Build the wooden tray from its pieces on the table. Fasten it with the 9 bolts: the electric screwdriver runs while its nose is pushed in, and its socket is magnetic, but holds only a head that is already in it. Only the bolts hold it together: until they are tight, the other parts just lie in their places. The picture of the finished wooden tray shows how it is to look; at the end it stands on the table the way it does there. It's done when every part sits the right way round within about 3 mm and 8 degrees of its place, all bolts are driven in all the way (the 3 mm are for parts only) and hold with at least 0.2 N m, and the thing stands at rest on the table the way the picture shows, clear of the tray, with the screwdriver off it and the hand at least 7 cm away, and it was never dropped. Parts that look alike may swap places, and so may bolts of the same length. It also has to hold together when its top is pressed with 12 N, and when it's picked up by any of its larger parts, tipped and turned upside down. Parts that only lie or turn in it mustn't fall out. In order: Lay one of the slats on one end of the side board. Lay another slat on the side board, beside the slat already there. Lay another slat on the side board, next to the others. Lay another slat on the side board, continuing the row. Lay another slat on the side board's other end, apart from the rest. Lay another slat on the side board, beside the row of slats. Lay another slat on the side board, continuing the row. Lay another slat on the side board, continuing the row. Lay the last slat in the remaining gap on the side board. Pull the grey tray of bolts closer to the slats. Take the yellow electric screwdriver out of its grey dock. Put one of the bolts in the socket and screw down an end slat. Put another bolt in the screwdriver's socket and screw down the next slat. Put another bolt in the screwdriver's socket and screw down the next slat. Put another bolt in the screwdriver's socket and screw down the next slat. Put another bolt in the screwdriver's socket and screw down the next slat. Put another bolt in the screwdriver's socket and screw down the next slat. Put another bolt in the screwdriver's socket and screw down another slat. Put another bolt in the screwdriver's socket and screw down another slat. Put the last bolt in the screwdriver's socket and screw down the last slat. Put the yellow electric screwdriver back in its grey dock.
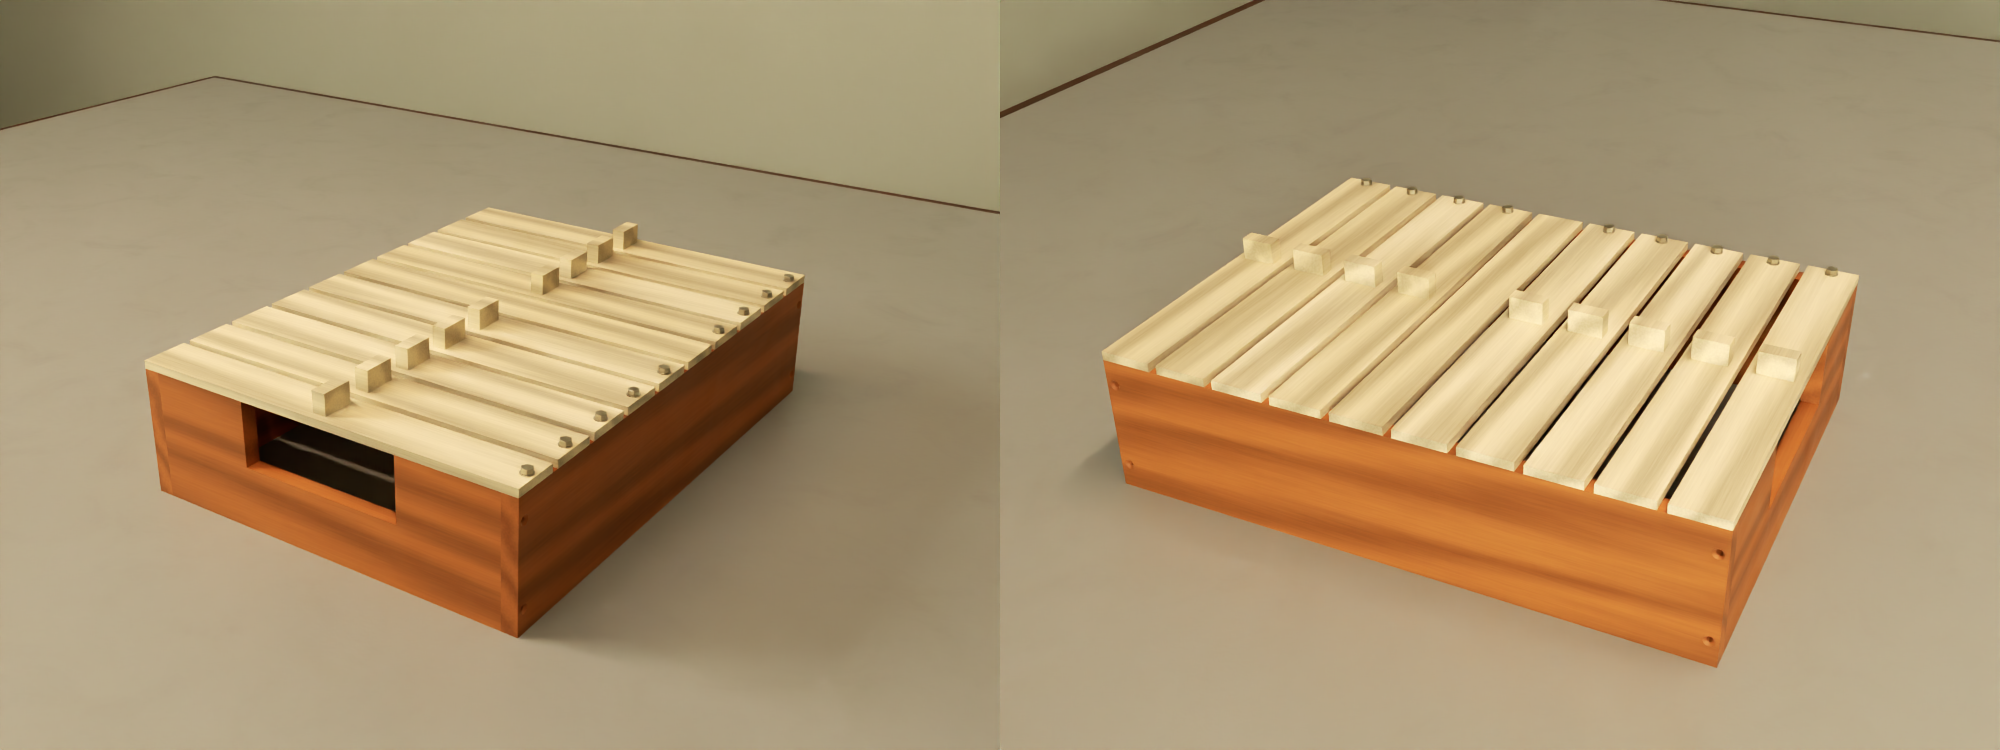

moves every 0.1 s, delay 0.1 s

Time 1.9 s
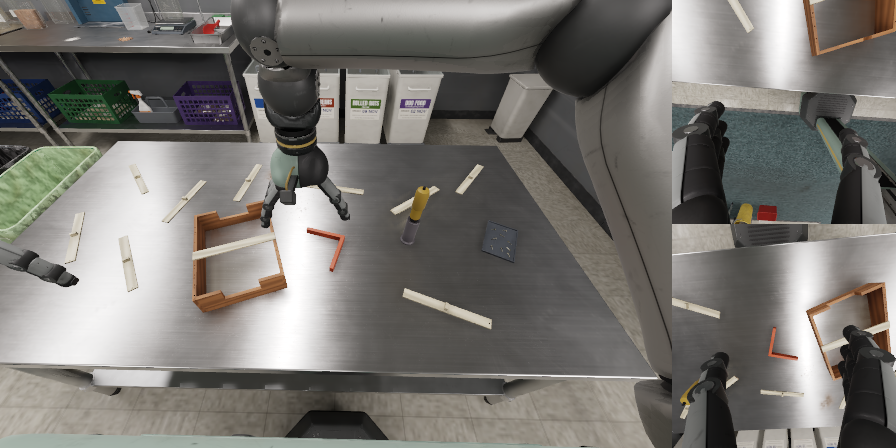C549 R486589337500600500400500502126t500425645i523574647m500574647r477574647e554510310 L386581296500600500600500498126t500576645i523426647m500426647r477426647e377493222

R501499499 L501499499
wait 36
R501500498 L501500498
R501505498 L501505498e500506502
R501514499e499515500 L501513499e500514502
R502521499e499522500 L501520499e500522502
R501524499e499526500 L501523499e500525502
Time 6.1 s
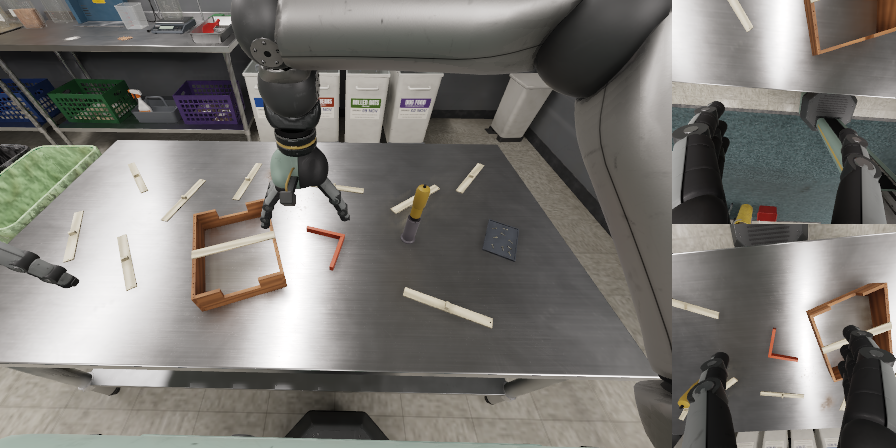C549 R486590337500600500400500502126t500425645i523574647m500574647r477574647e554512310 L385581296500600500600500498126t500576645i523426647m500426647r477426647e377495222

R501523499e498525500 L502523499e501525501
R501518499e498520499 L501518499e501520501
R501510499 L501510499
hold
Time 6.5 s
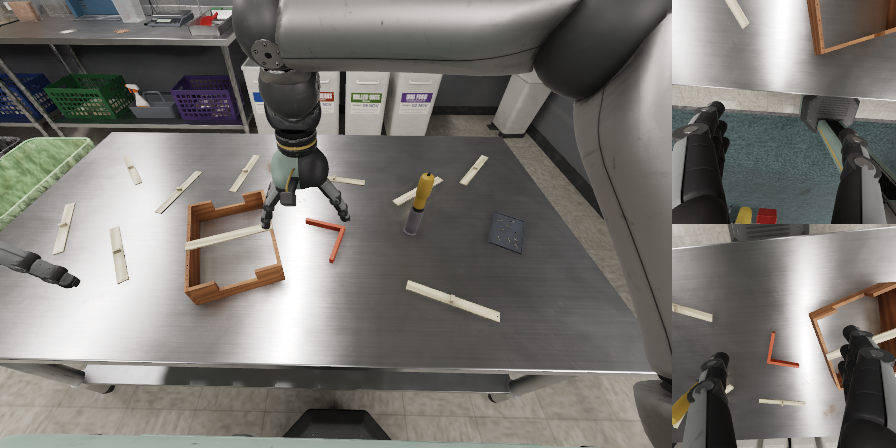C549 R486589337500600500400500502126t500425645i523574647m500574647r477574647e554511310 L386581296500600500600500498126t500576645i523426647m500426647r477426647e378494222

hold
hold
hold
hold
hold
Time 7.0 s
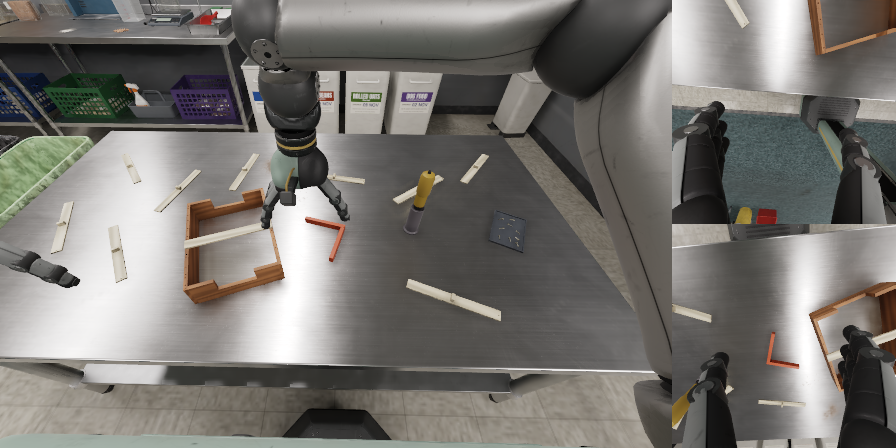C549 R486590337500600500400500502126t500425645i523574647m500574647r477574647e554511310 L386581296500600500600500498126t500576645i523426647m500426647r477426647e377494222

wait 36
L501499498501499499500
L501500499502498498500
L501501499502497497500
L502502499502495496500
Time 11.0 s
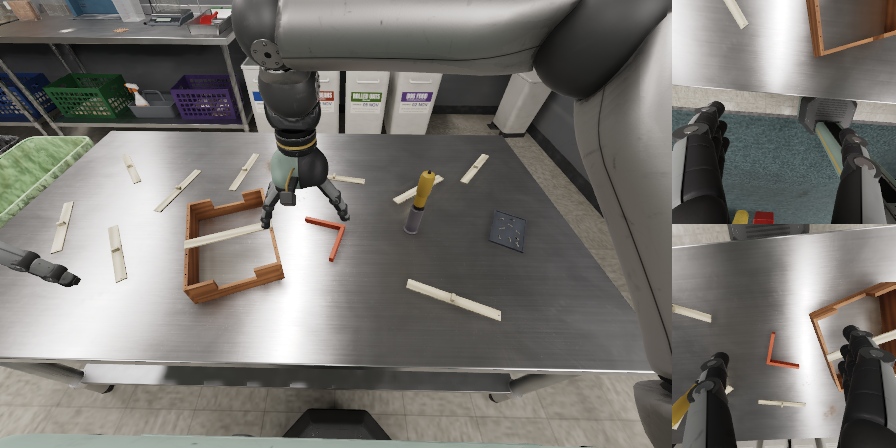C549 R486590337500600500400500502126t500425645i523574647m500574647r477574647e554511310 L386582296503600502600497501126t500576645i523426647m500426647r477426647e376496221

L503502500503495495500
L503503501503494494500
L503504501504494493500e490518492
L505505502504493492500
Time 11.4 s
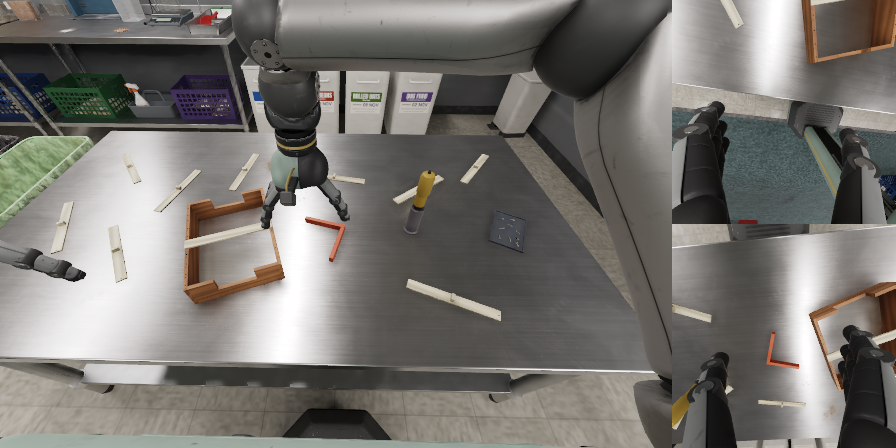C549 R486590337500600500400500502126t500425645i523574647m500574647r477574647e554511310 L387583297511599507599488509126t500576645i523426647m500426647r477426647e373501217

L506505503504493492500e488523492
L508505504504493491500
L510505506504492489500e487527494
L512505508504492488500e486529496
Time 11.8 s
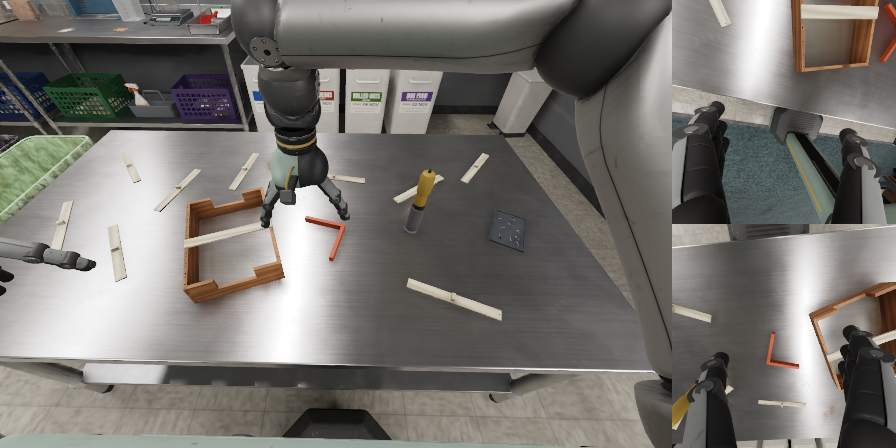C549 R486589337500600500400500502126t500425645i523574647m500574647r477574647e554510310 L390585300524596515594473519126t500576645i523426647m500426647r477426647e368511213

L514506510504493488500e486531498
L516506511503493488500e486532501
L518506512501493487500e487533505
L520506513500493486500e487533509
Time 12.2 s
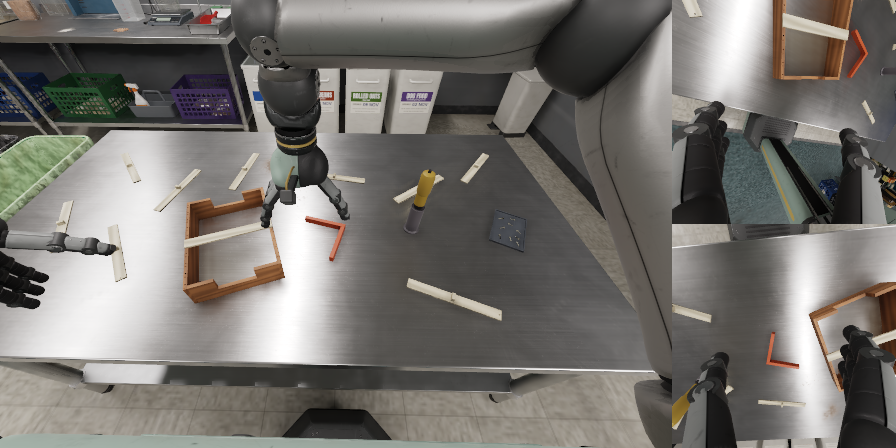C549 R486589337500600500400500502126t500425645i523574647m500574647r477574647e554510310 L397588305540589522585455528126t500576645i523426647m500426647r477426647e362524213

L523506514499493486500e487534513
L526506515497493486500e488532518
R502500498 L528507515494493487500e490531524
L529505516492493488500e492528529
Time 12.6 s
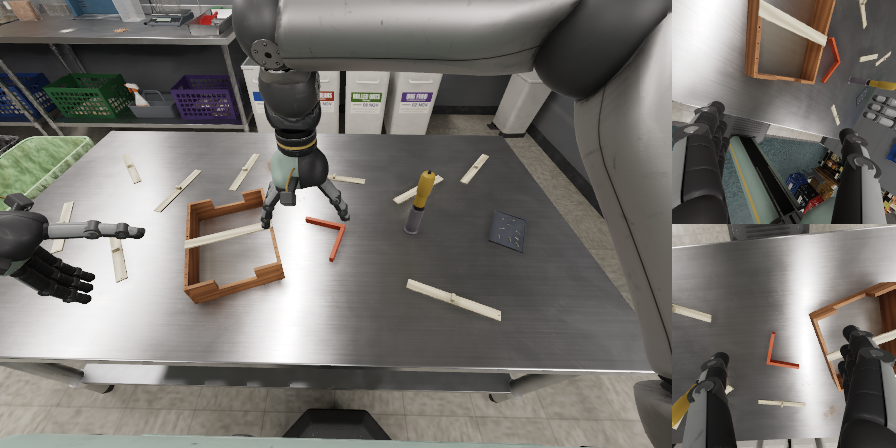C549 R486590337500600500400500502126t500425645i523574647m500574647r477574647e554511310 L408592312555580523570440539126t500576645i523426647m500426647r477426647e357539220

L531504516490493489500e494525533
L533503515489494491500e496520537
L533503514488495494500e498516540
L532501514488496496500
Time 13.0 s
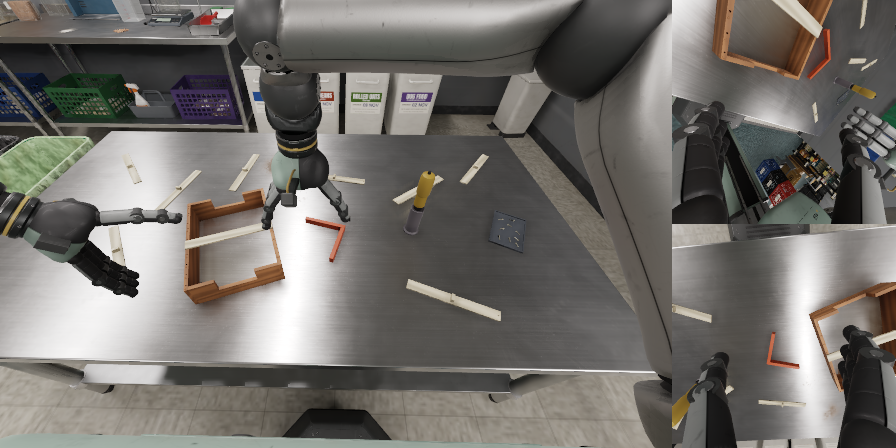C549 R486590337500600500400500502126t500425645i523574647m500574647r477574647e554511310 L421594319564575516558439555126t500576645i523426647m500426647r477426647e355548235

L531501511487496498500
L530498511487496500500
L527498510487495503500e507494541
L523498508487494506500e509487538
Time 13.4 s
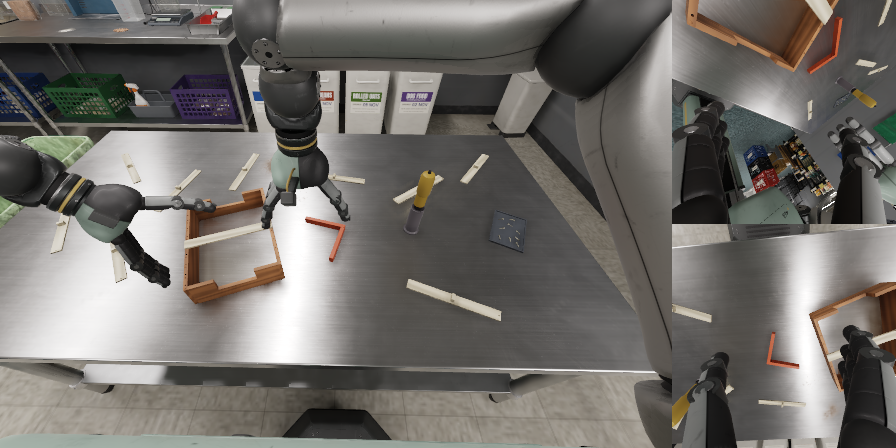C549 R486590336500600500400500502126t500425645i523574647m500574647r477574647e554511310 L433594324564577504554452569126t500576645i523426647m500426647r477426647e357548252

L518496508488493508500
L514496507488492510500e513478534
L510496506489492512500e514472530
L505496506491490513500e515470526
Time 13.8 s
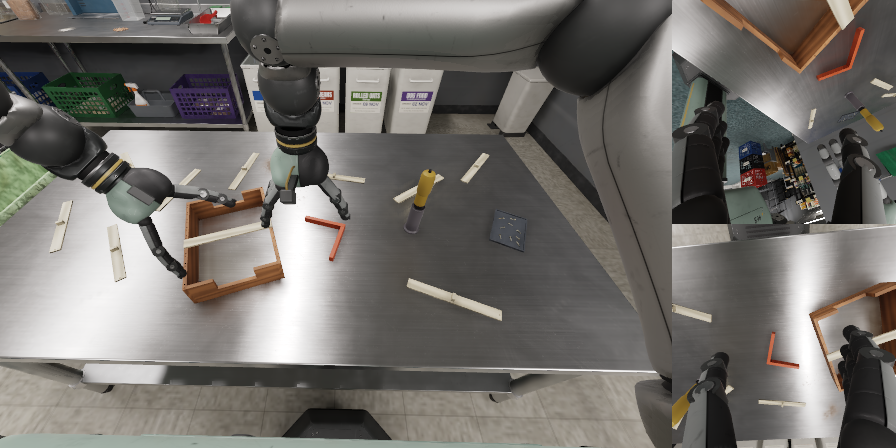C549 R486589336500600500400500502126t500425645i523574647m500574647r477574647e554510309 L439592327552585496550473582126t500576645i523426647m500426647r477426647e362537266

L501495506492489514500e516470523
L497494506494489514500e517469519
L494492505495488515500e517470515
L492490505496487515500e518469511
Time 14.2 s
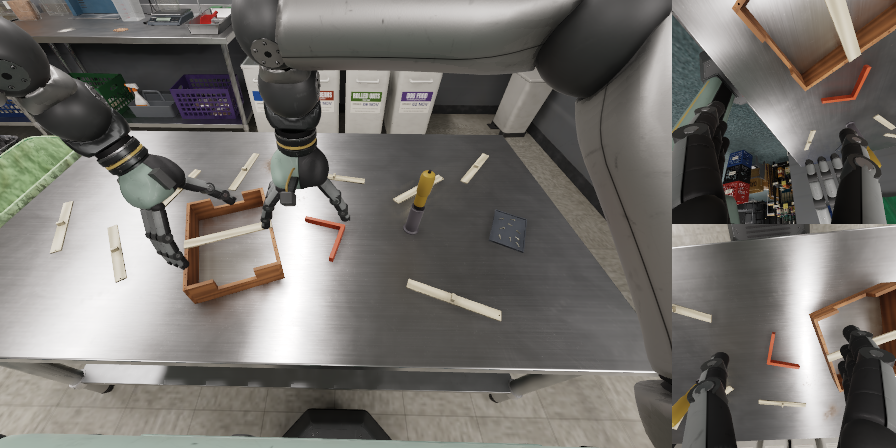C549 R486590336500600500400500502126t500425645i523574647m500574647r477574647e554511310 L437591330534594494539492592126t500576645i523426647m500426647r477426647e369525274

L490489505498487514500e517470508
L488488505499488513500e516473505
L487488504499488512500e515474504
L487489504500488511500e515477502
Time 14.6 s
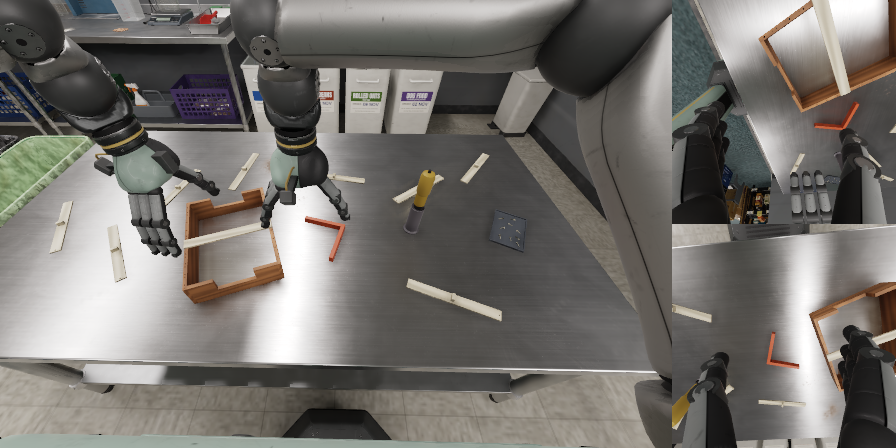C549 R486589336500600500400500502126t500425645i523574647m500574647r477574647e554510310 L431586332516599496521500598126t500576645i523426647m500426647r477426647e375513276

L488488503501489510500
L490489502501491508500e512482500
L491489502501492507500
L493491501501494506500
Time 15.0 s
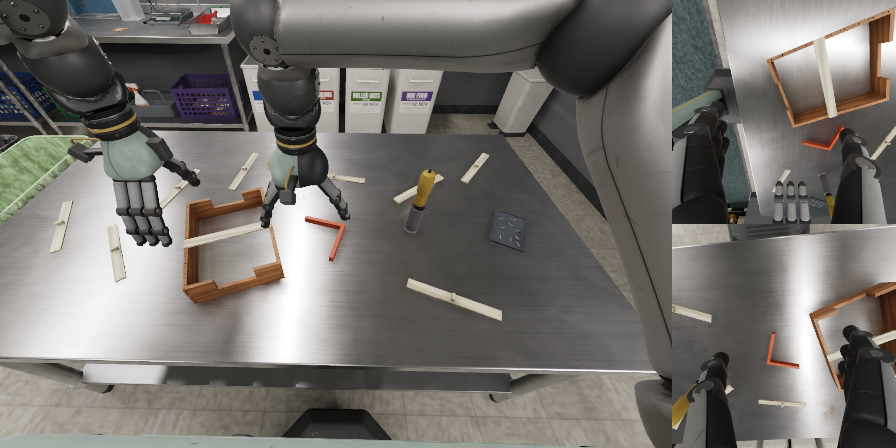C549 R486589336500600500400500502126t500425645i523574647m500574647r477574647e554510310 L426582334504600499506501600126t500576645i523426647m500426647r477426647e380505275

L495494500501496504500e507491500
L497496500501497503500
hold
L501498498
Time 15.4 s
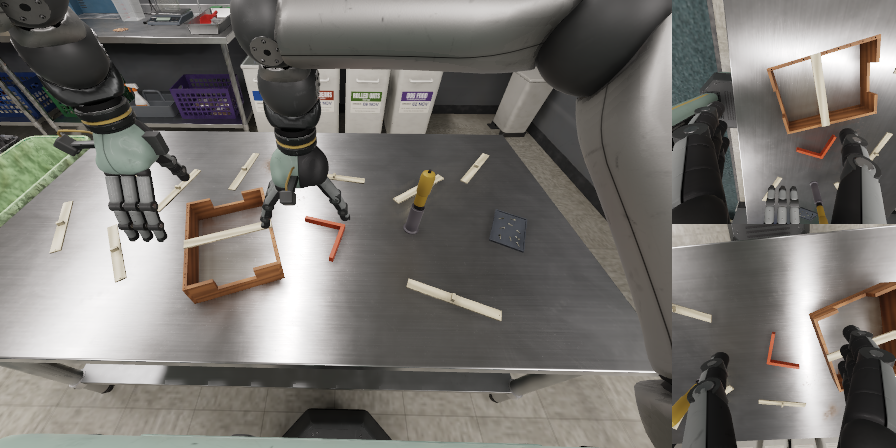C549 R486589336500600500400500502126t500425645i523574647m500574647r477574647e554510310 L424580335500600500502500600126t500576645i523426647m500426647r477426647e381503275

hold
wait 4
Li500495498r500495498
Li500487494r500487494
Li500477487r500477487
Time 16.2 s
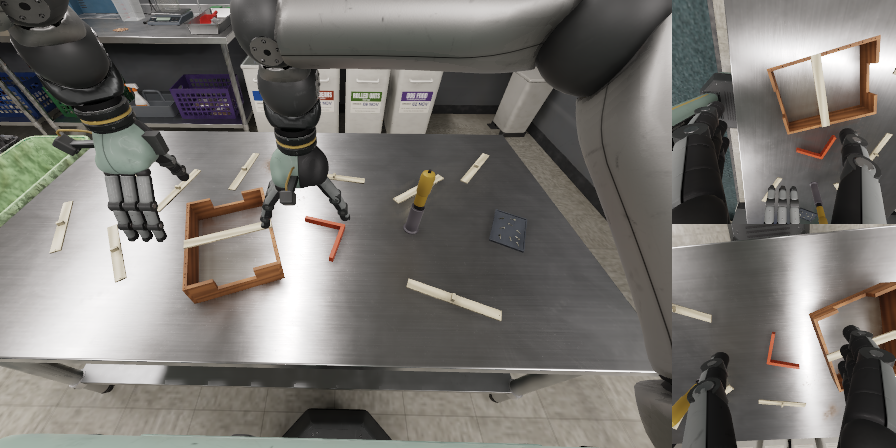C549 R486589336500600500400500502126t500425645i523574647m500574647r477574647e554510310 L424580334500600500502500600126t500576645i523423646m500426647r477423646e381503275

hold
Li500485489r500485489
Li500491493r500491493
hold
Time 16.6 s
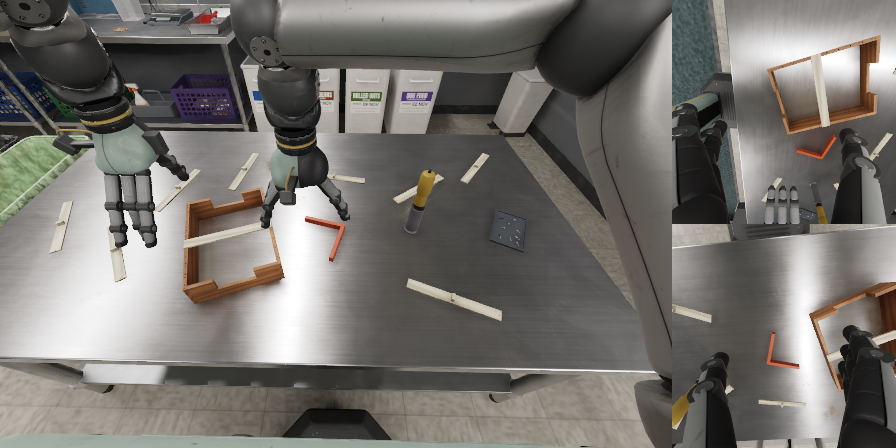C549 R486589336500600500400500502126t500425645i523574647m500574647r477574647e554510310 L424580334500600500502500600126t500576645i523401633m500426647r477401633e381503275

hold
L501499499
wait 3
B501495493
B502486479
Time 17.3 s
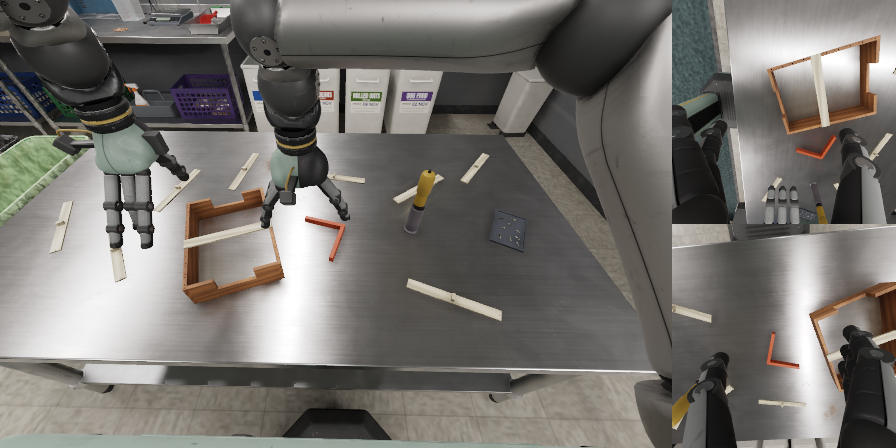C549 R486589336500600500400500502126t500425645i523574647m500574647r477574647e555510309 L424580335500600500502500600126t500576645i523397629m500426647r477398629e382503276

B504474462
B505464447
B506457437
B506455433
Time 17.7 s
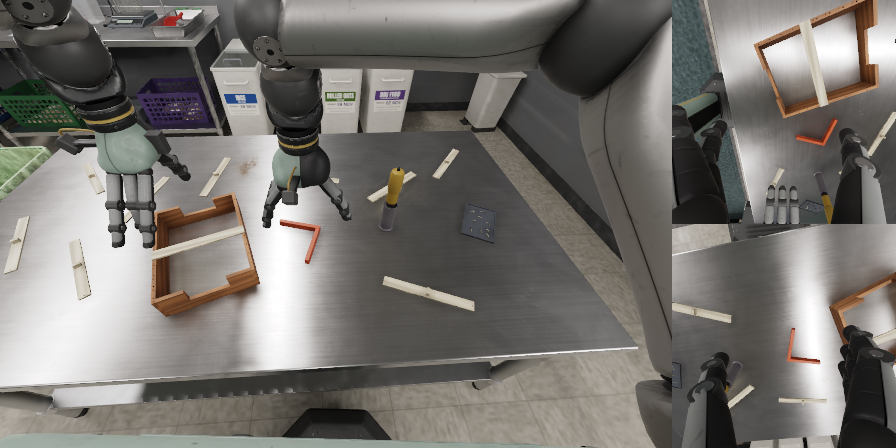C549 R487589336501600500400501502126t500425645i523574647m500574647r477574647e561510309 L425580335500600500502500600126t500576645i523397629m500426647r477398629e387502279

B506457435
B505462443
B504469454
B503480469
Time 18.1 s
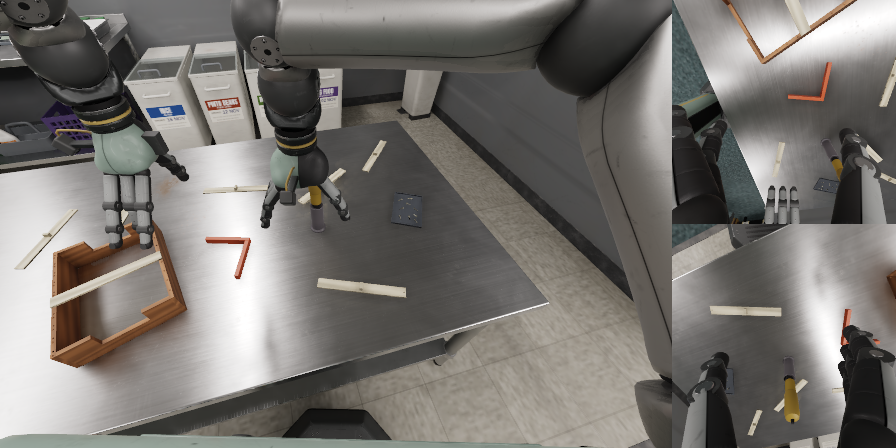C549 R485589336500600500400500502126t500425645i523574647m500574647r477574647e556510309 L423580334500600500502500600126t500576645i523397629m500426647r477398629e382503276

B501492486
B503494488
B508486477
B514476460
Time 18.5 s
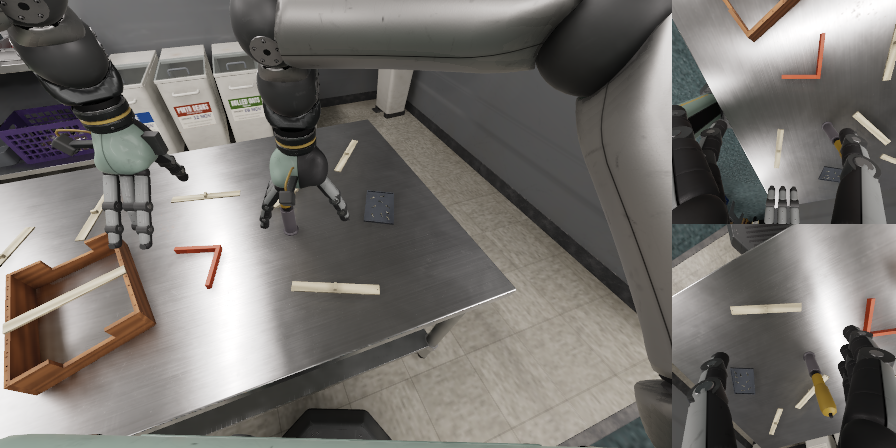C548 R486589336501600500400501501126t500425645i523574647m500574647r477574647e557510310 L424580335500600500502500600126t500576645i523397629m500426647r477398629e384503278

B518467446
B520461437
R504499499 B521459434
B520461436
